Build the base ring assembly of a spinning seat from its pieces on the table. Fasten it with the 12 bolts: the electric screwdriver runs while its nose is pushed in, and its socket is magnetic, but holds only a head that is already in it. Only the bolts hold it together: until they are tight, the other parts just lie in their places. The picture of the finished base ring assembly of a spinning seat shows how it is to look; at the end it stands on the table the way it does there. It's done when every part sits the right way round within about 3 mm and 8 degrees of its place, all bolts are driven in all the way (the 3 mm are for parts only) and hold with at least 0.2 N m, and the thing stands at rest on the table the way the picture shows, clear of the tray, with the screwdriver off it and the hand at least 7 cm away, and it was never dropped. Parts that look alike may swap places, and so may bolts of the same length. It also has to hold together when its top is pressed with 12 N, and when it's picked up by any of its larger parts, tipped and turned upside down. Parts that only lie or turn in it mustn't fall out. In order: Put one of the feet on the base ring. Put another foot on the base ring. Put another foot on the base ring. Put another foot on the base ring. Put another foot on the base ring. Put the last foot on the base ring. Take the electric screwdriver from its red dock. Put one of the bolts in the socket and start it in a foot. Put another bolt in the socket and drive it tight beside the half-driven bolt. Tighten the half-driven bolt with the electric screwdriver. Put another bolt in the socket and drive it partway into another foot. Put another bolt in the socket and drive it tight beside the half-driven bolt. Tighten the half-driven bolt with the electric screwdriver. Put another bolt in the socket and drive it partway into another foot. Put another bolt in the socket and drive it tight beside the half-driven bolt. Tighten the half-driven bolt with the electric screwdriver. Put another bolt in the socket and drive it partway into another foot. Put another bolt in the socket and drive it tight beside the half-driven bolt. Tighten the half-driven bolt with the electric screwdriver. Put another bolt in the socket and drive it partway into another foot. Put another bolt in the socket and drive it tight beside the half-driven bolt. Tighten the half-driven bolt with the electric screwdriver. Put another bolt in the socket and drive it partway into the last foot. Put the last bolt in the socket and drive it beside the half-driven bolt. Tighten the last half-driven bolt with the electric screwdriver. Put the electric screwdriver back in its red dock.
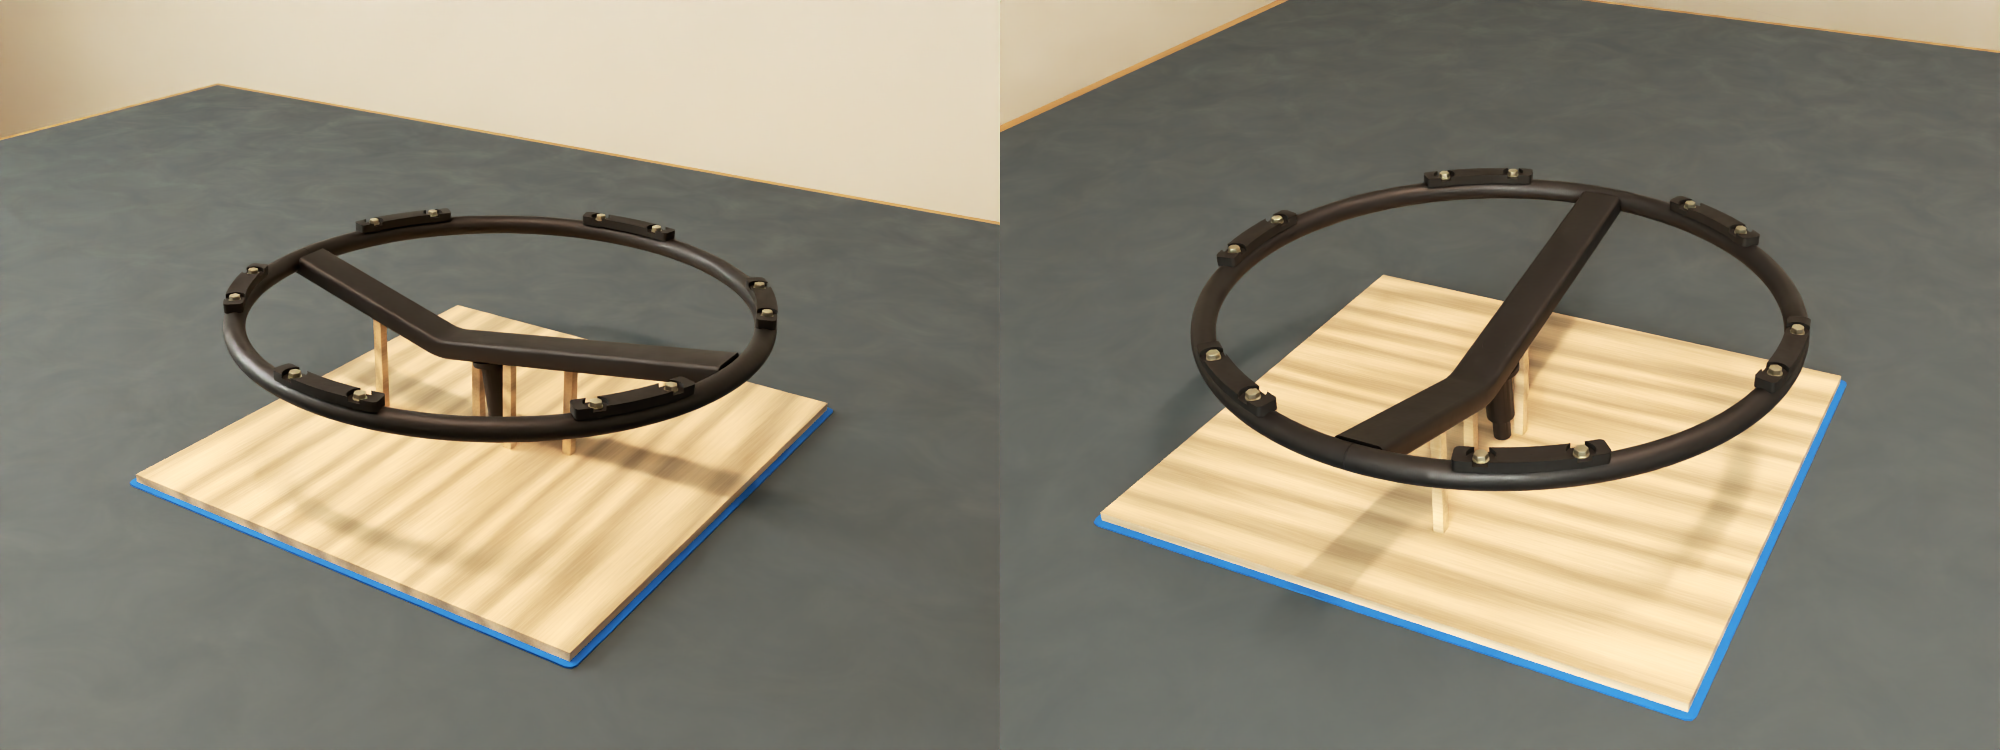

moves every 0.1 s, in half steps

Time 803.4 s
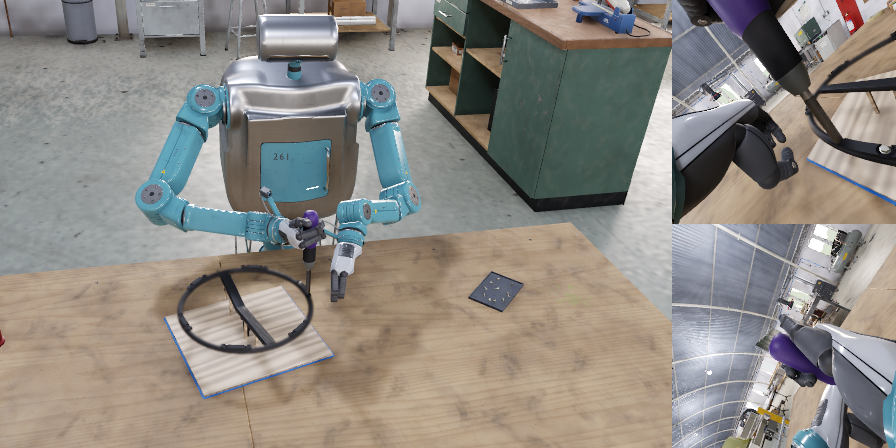C531 R508698579593462498499504400000t564597578i521531580m505528566e399720631 L511745570487593466505535594004t518466606i518439608m506456574e556731667

hold
hold
hold
R501508498
R502510501
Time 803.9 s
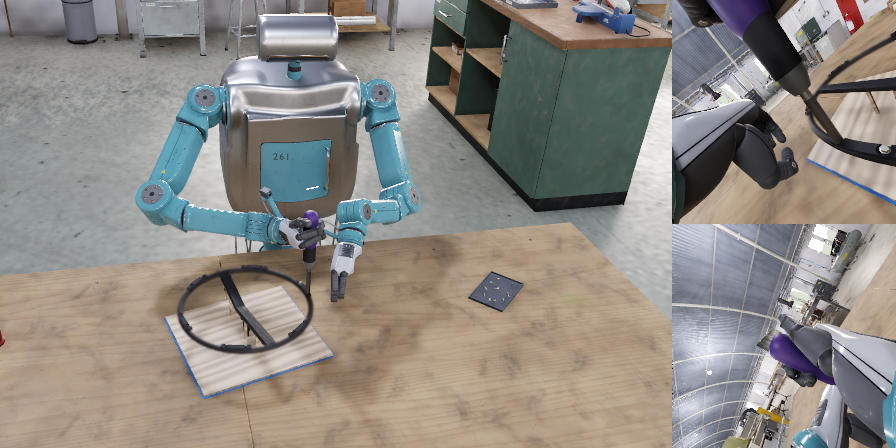C531 R509698579593462498499504400000t564597578i521531580m505528566e400720631 L511745570487593466505535594004t518466606i518439608m506456574e556731667

hold
hold
R500510500
hold
hold
